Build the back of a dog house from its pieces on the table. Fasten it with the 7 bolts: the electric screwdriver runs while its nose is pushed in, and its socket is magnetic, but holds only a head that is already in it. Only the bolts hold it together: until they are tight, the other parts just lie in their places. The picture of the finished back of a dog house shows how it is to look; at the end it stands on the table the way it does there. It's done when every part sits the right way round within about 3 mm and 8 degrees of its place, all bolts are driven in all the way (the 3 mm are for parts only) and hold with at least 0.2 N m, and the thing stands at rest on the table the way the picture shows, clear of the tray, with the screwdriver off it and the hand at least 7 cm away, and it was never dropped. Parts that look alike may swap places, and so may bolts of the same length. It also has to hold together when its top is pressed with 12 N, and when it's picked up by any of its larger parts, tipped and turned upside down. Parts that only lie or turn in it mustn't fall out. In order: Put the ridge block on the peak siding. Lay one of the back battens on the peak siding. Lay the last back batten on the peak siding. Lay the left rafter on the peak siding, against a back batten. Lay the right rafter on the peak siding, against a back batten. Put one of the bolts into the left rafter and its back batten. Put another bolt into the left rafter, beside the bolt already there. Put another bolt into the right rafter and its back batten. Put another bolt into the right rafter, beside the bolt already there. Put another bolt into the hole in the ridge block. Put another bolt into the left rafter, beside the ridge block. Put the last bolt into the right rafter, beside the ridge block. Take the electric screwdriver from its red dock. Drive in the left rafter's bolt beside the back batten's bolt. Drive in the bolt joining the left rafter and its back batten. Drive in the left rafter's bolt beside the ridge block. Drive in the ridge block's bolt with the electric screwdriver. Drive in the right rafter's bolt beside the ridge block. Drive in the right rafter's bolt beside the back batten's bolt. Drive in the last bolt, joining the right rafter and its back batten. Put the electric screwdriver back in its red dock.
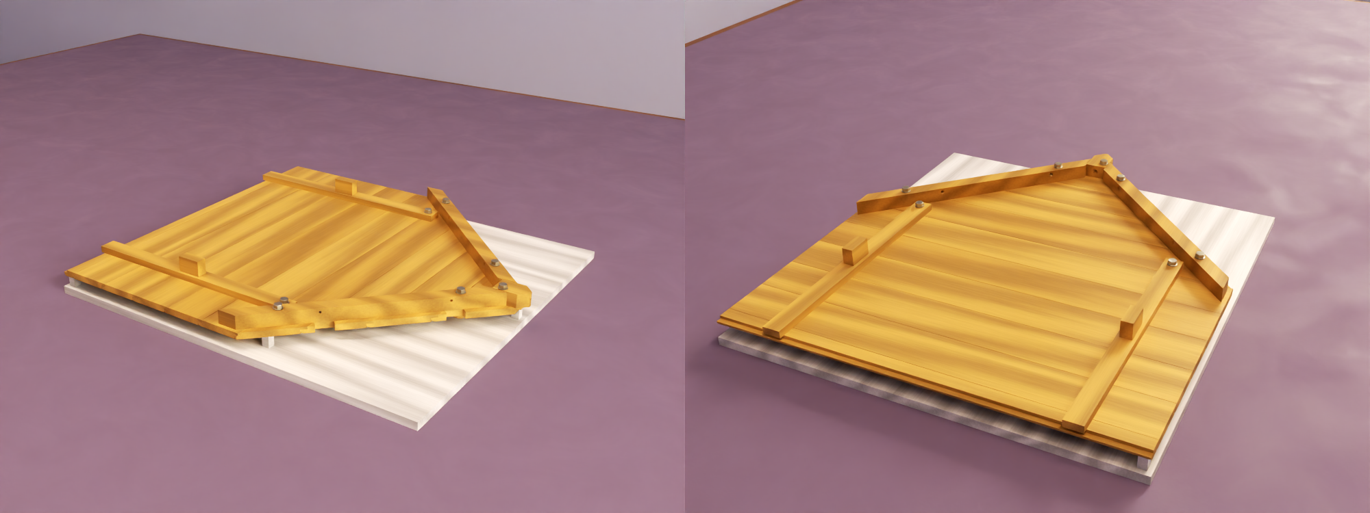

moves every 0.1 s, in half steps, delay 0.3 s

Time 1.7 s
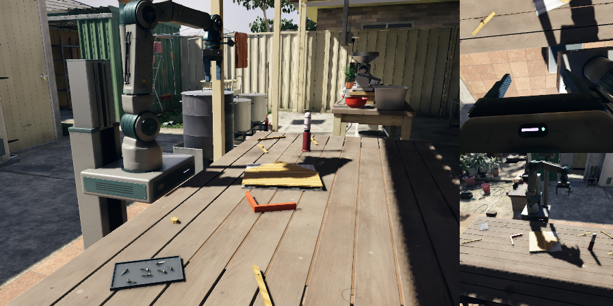C515 R478520645497600503465502406110e421462582

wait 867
R504502496500500500460
R511504487500502500460
R526510472500506500460
R541516455500508500461
R552522440500510500500
R559528430500512500500
R559530426500512500500
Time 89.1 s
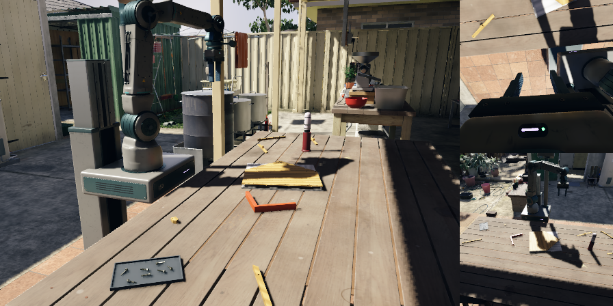C515 R481521642497600503463502407053e421462581

R557532424500512500500
R548532420500514500500
R542534417500514498500
R534534415500514498500
R528536414498512500500
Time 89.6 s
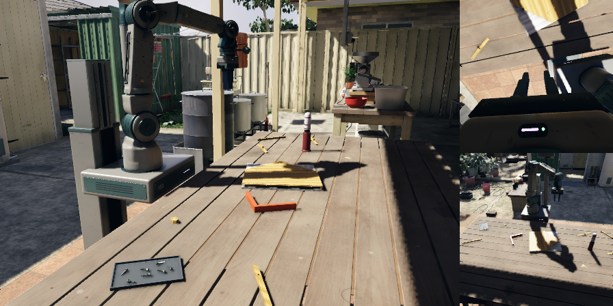C515 R495528624497600504454502411030e423462580

R520538412498512500500
R513540409500512500500
R505540407500512498500
R499542408500512500500
R493542410500512500500
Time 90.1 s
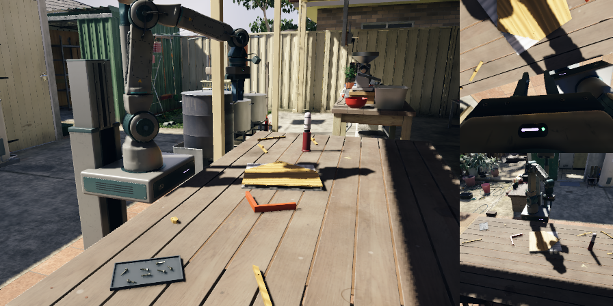C515 R504538601498600504443502418030e424462578

R491542410498512500500
R486542413498512500500
R480542413500510500500
R476540414500510500500
R472538414498510500500
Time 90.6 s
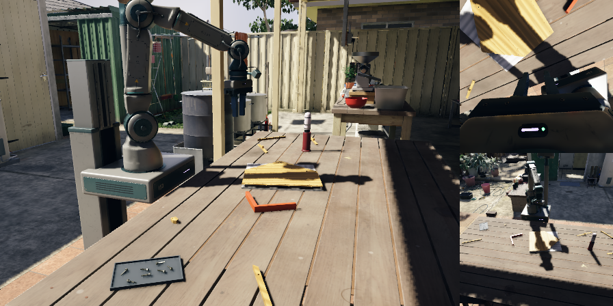C515 R503549577498600504434502424030e423462575

R468540416498510500500
R464540416500510500500
R462540417500508500500
R460540419498508500500
R458540421498508500500
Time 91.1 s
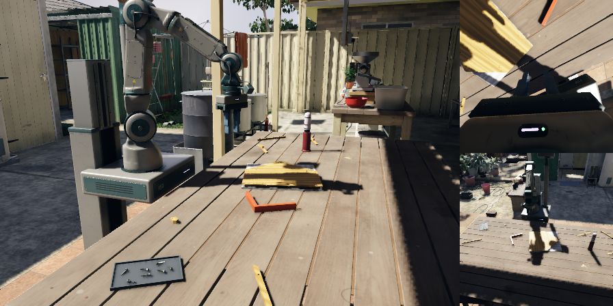C515 R496560555499600504428502431030e423462573

R456540419500508498500
R454540419500508500500
R452538421498508500500
R450538423498508500500
R448538424500508500500e547510485
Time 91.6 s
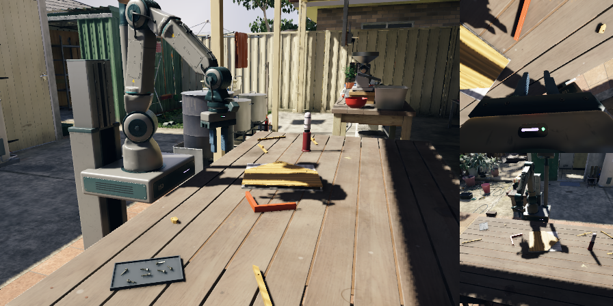C515 R484571533499600505423503437030e427463571

R448538424500508500500
R448538426498508500500
R446538424498508500500
R446538424498506500500
R451536427500506500500
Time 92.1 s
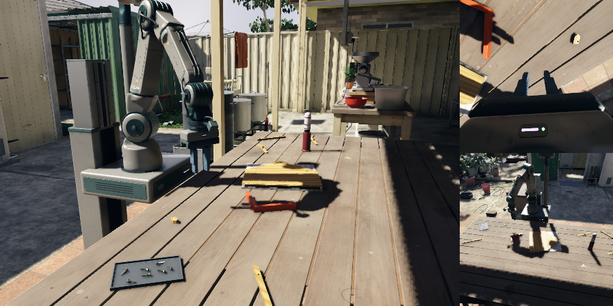C515 R471582513500600505418503443030e438465566

R453534433500506500500
R462528445498506500500
R475520462
R486510479500502500500
hold
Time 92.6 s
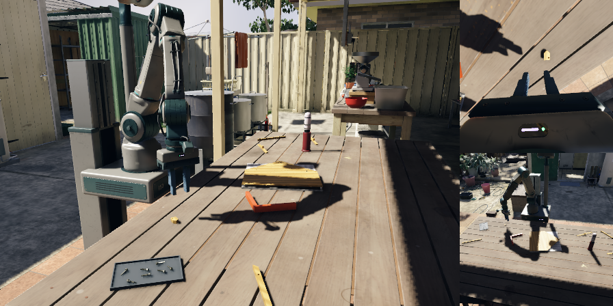C515 R457592493500600505415503448030e449471552

hold
hold
hold
hold
hold
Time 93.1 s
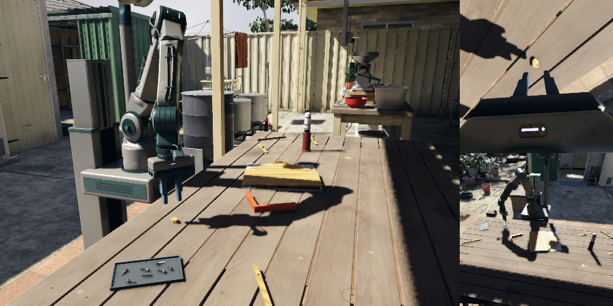C515 R453595488500600505414503450030e451473547

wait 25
R500502498
R500510498
R502522496
R506538494
R507546491
R505544492
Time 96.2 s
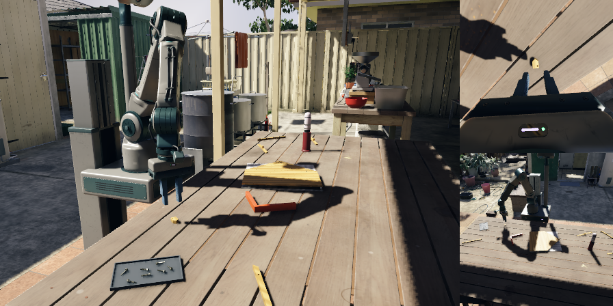C515 R453596488500600505414503450030e451474546

R504536496498500500500
R502528498
R500520500
R500512500
hold
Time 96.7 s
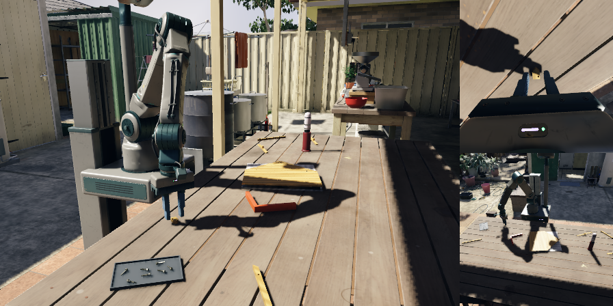C515 R454607486500600504414502450030e456479539

R500502500
R498500500500500500470
hold
hold
hold
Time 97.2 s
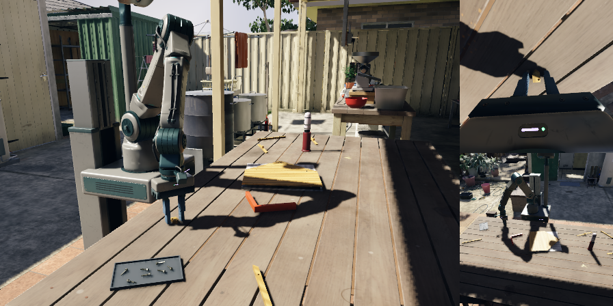C515 R454609486500600504414502450026e457481537

hold
R500494500
R500486500
R500472500
R502456500
R500446500
R500446500
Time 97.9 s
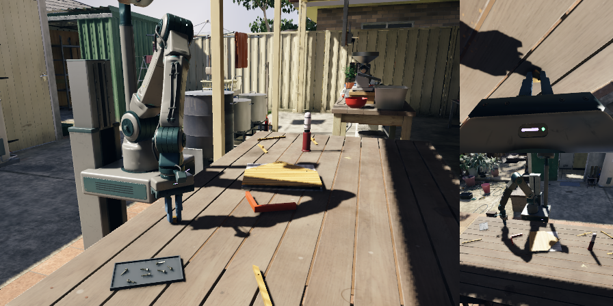C515 R454608486500600504414502450015e456480538

R500458500
R500472500
R500486500
hold
hold
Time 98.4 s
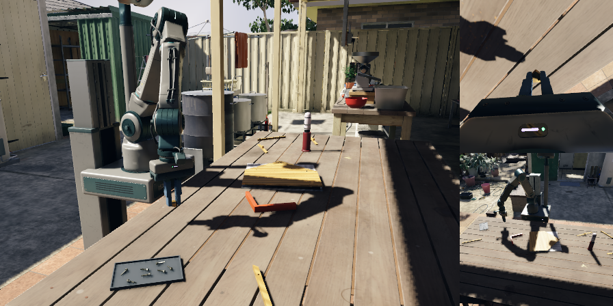C515 R454595486500600504414502450015e452474546

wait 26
R500494500e506496504
R500480500e506484504
R502464500e504466502
R500452500e502452498
R500446500e502444498
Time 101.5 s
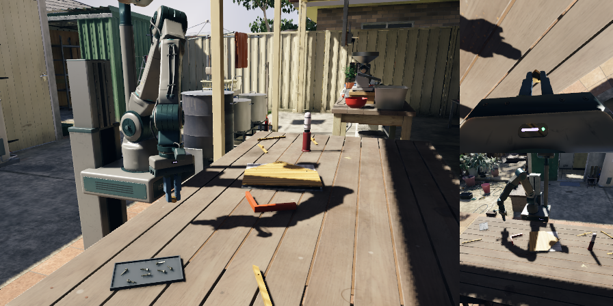C515 R454593486500600504414502450015e451473547

R500446500e502442496
R500450500e504444494
R500460500e506454494
R500476500e506468494
hold
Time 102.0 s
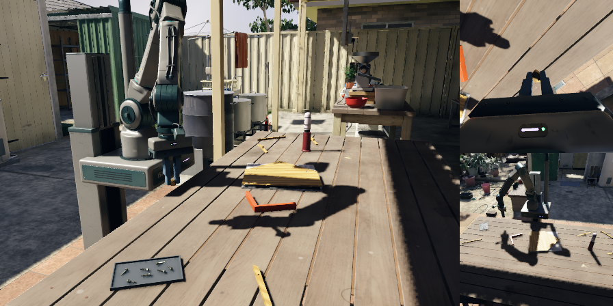C515 R454579486500600504414502450015e451462548

hold
hold
hold
hold
hold
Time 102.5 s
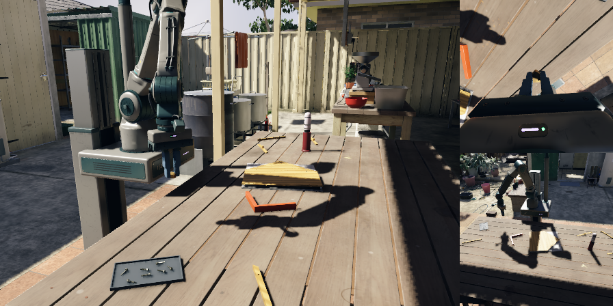C515 R454575486500600504414502450015e452455547

hold
R502500502500498500500 B500500505
R508500505 B499500513
R517500511500494500500 B497500525
R525498518500492500500 B496500536
R530498522500490500500 B495500546
R528500522500490500500 B494500554
R524500522500492500500 B494500561
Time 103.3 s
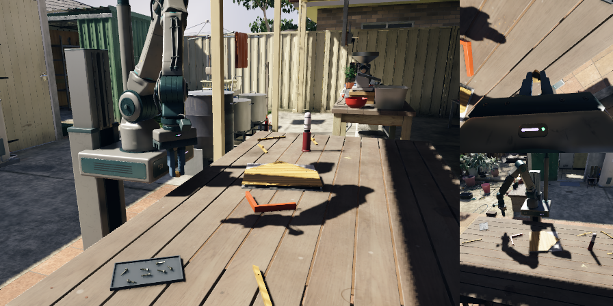C515 R459575489500600504417502445015e453455550

R520500521500494500500 B493500567
R517500519500494500500 B492499573
R513500517500494500500 B492499578
R509498515500494500500 B492499581
R509500513 B491499582
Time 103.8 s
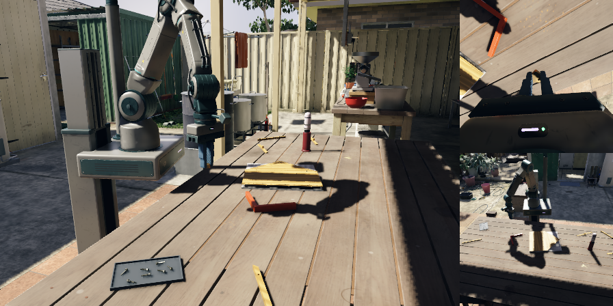C515 R479575510498600504435502424015e455454565

R505500510500498500500 B491499582
B491499581
R500500498 B492499578
R500500494 B492499574
R497500488500502500500 B493499568
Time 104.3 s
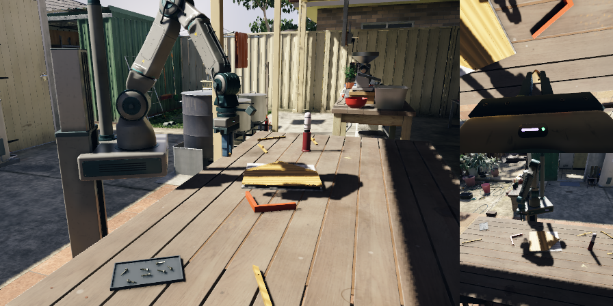C515 R494575541497600503464502407015e453454584

R497500484500504500500 B493499562
R497500480500506500500 B494500554
R498498476500508500500 B495500546
R498498470500508500500 B497500536
R500500468500508500500 B498500527
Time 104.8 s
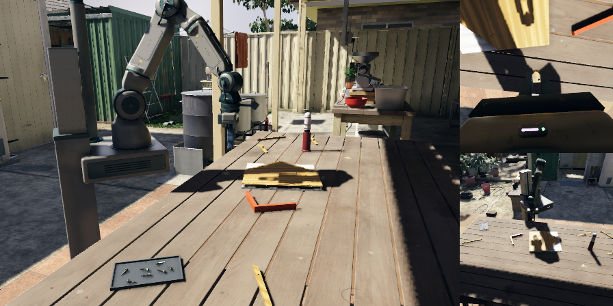C515 R497575565496600502489502401015e446454598

R500500466500508500500 B498500516
R497500464500508500500 B500500507
R498500468500508500500 B506500505
B515500511
R502502506500500500500 B526500522
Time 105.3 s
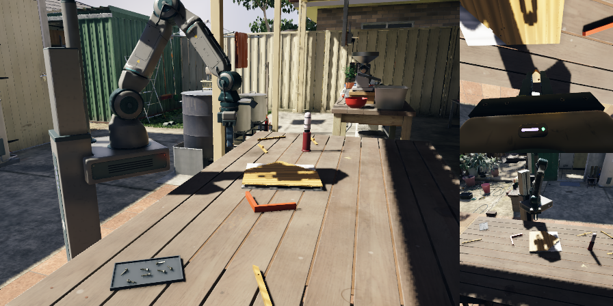C515 R496575570496600502494502400015e444455601

R501500520500496500500 B536501532
R502500528500492500500 B544501539
R502500530500492500500 B552502545
R502500524500494500500 B558503549
R501500520500494500500 B564503554
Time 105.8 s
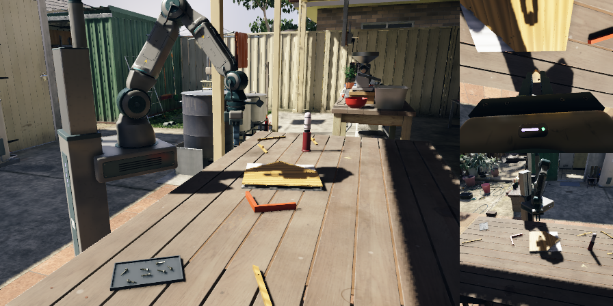C515 R505575579497600502497502400015e451455609

R499500516 B567503555
R499500512500498500500 B569504557
R497500508500498500500 B569504559
R496500506 B568504557
R500500500 B565504553
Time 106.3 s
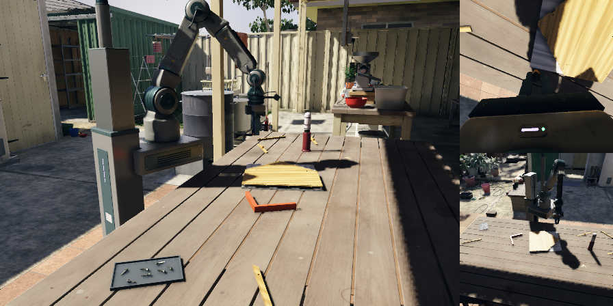C515 R527575626496600501521502402015e468455640

R502500494 B561503550
R501498490500502500500 B555503544
R503498486500504500500 B548502538
R505498484500506500500 B539502532
R509500479500506500500 B530501523
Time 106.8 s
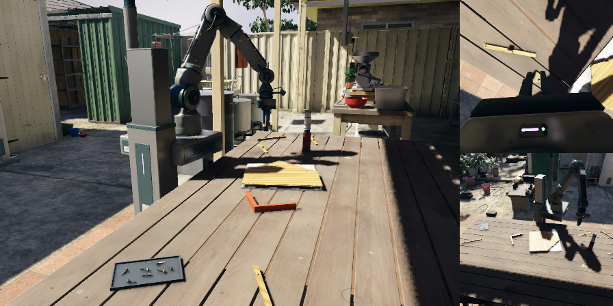C515 R542575677496600500542502409015e481455678

R510500477500506500500 B520501515
R512500473500508500500 B510501506
R510498473500508500500
R508498477500506500500
R505500488
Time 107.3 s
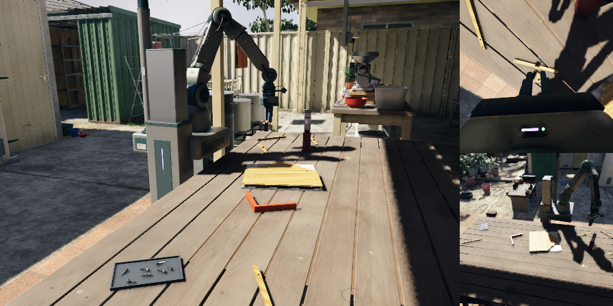C515 R548575700496600500548502412015e487455698

R504500496500502500500
hold
hold
hold
hold
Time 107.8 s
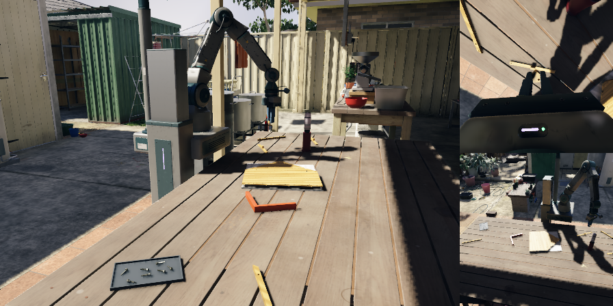C515 R550575696496600500543502410015e489455698

hold
hold
B500500500
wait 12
R500500498
R501502492500496500500
R501504480500492500500
R501508460500484500500
R501514438500478500500
